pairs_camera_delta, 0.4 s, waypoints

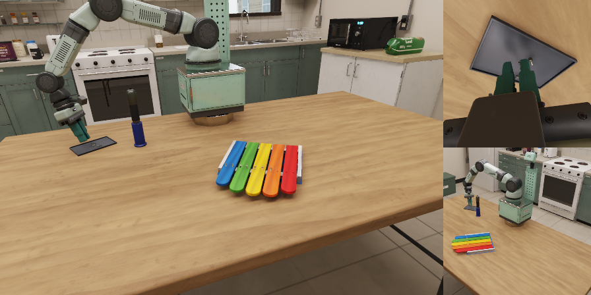R -525 -38 1028, 32 86 39, 8 -44 90, 11. Camera 431, -4 -90 -43

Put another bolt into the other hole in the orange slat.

position x=+39 y=+15 z=+9 rotation rx=-1.0 ry=+5.6 rz=-9.5
